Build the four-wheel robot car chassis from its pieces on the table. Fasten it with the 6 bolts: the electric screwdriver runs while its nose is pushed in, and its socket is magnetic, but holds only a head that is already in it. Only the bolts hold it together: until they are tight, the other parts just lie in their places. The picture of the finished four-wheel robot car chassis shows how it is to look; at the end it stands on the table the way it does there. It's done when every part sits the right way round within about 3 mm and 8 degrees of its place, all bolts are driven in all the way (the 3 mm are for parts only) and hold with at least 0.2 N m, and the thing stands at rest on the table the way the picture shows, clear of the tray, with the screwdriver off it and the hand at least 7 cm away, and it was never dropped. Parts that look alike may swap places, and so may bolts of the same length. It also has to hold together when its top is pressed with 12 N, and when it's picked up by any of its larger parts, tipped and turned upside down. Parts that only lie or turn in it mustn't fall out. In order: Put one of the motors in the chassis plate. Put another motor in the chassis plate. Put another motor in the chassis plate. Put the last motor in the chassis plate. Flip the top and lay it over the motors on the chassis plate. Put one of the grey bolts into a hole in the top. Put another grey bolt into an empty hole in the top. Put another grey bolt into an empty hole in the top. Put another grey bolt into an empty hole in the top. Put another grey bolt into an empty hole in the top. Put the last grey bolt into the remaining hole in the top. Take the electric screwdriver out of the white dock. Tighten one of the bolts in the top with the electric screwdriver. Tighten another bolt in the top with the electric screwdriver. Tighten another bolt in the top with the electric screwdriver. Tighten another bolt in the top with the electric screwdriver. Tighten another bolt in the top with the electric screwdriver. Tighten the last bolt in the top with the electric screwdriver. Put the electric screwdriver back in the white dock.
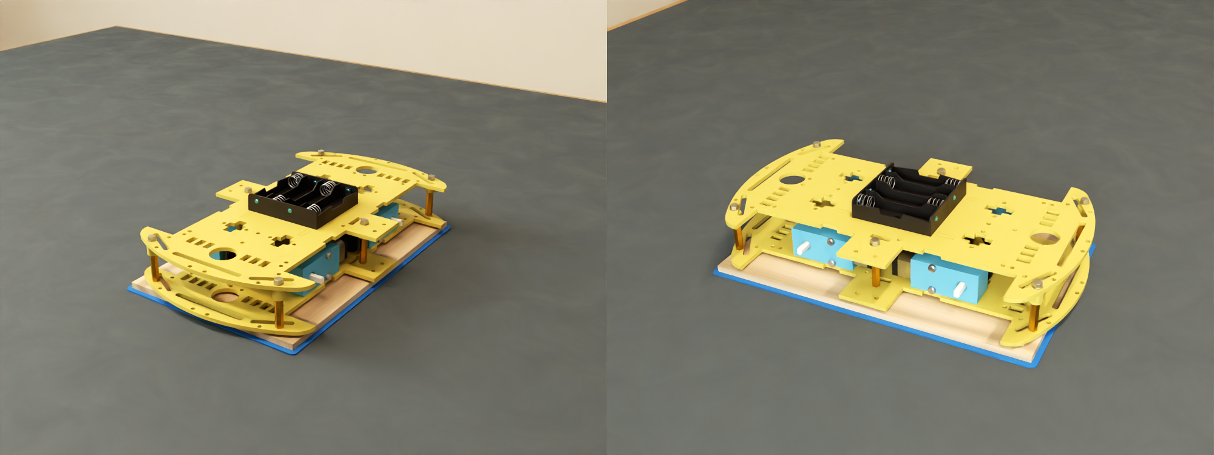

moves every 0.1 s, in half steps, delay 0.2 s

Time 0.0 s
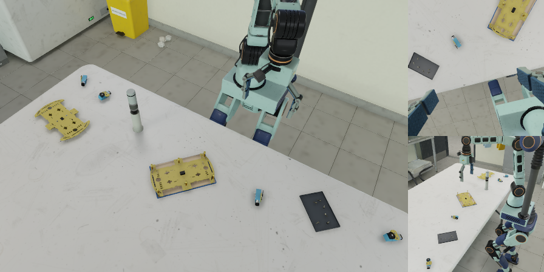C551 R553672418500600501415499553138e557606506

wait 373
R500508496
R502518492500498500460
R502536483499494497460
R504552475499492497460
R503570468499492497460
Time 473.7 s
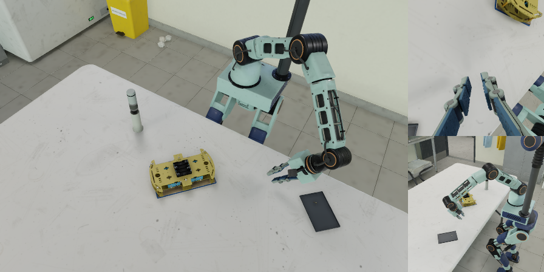C551 R575751404456585528446450568022e586645457

R561504471471548491500
R561504471473548488500
R559506470473548486500
R557504474477548488500
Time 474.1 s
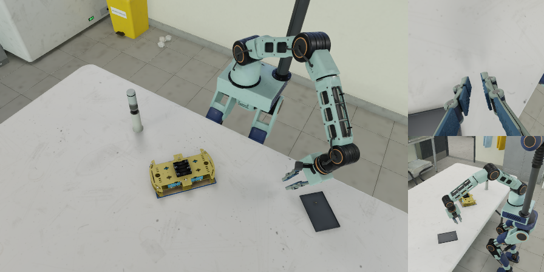C551 R590752397472594519477474594022e589645458

R560504473480548487500
R561506471479550484500
R555506473481548485500
R553508476485546485500
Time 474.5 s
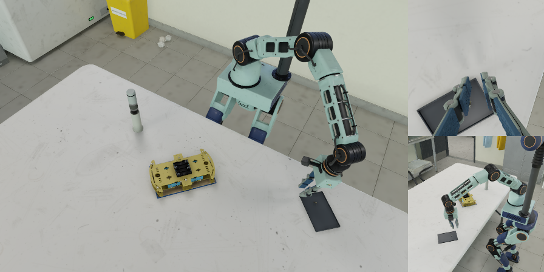C551 R604753391486599510512491599022e591645459

R544510480489536487500
R531512485490526488500
R515510492495514493500
R506508497497508496500
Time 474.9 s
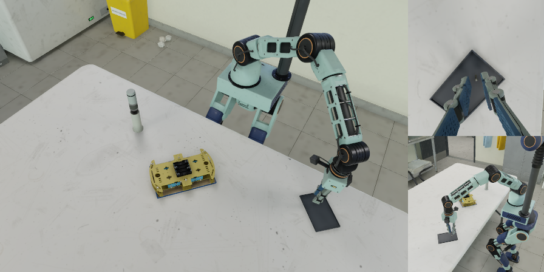C551 R613755387497600503540498592022e593646460

hold
R500502500
hold
hold
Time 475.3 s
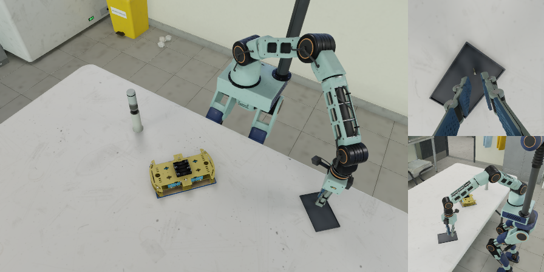C551 R616757385501600501547499588022e593647460

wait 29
R500500500500500500489
R500504500
R501510498500502500500
R501518498500504500500
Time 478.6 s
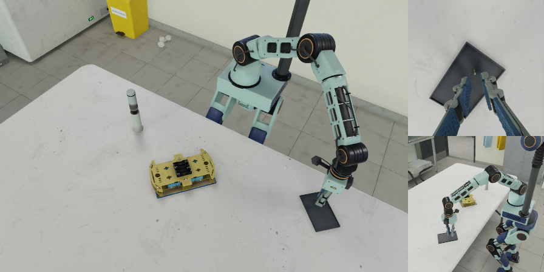C551 R616757385501600501547499589017e593647460

R501524498500506500500
R500524500
R500520500500502500500
R500512500
